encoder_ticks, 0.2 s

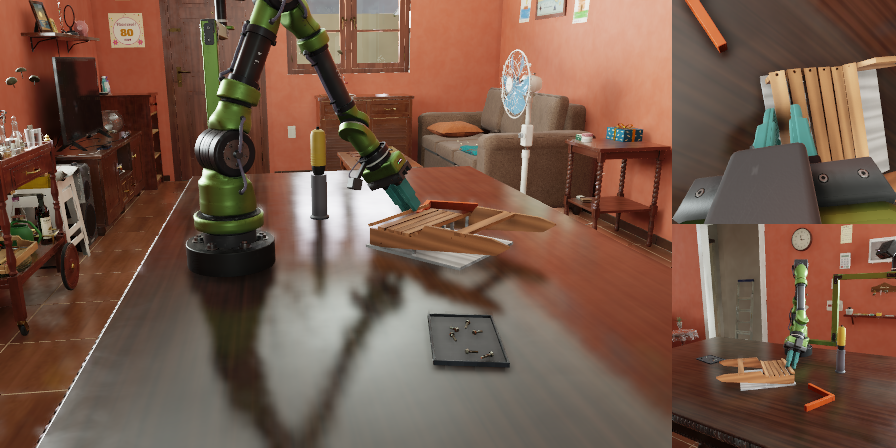R joints -32 18 -6 133 -116 14 88, 390 144 64, 58 4 -82, 60 -71 38, 17. Camera 73 -1130 382, 11 96 -27, 99 -12 -2
1683,2258,1984,3564,723,2210,3052,17

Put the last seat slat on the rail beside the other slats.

1697,2266,1998,3566,689,2219,3080,0
